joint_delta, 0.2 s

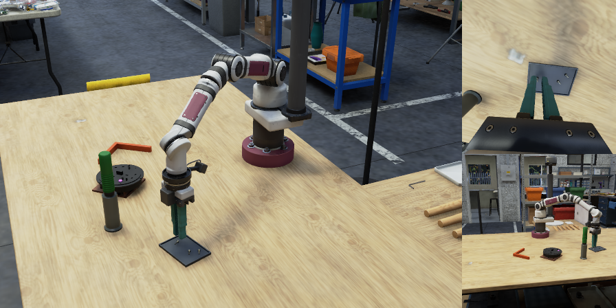R joints -39 65 54 -20 72 1, 422 346 796, 1 0 -100, -33 94 -1, 11. Camera 764 1471 1605, -35 -82 -45, -92 40 -1

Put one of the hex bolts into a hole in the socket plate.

R502508506506483460500
